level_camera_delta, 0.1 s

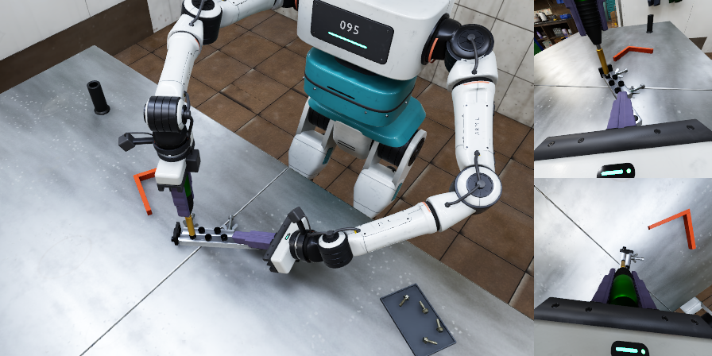R -172 805 610, 1 100 0, 9 0 100, 36. L -59 927 601, -79 46 40, 45 0 89, 0. Base. Camera 1723, 1 76 65, 100 -1 0

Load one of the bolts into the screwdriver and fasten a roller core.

R500502500500500500464 L500503500 B500500500
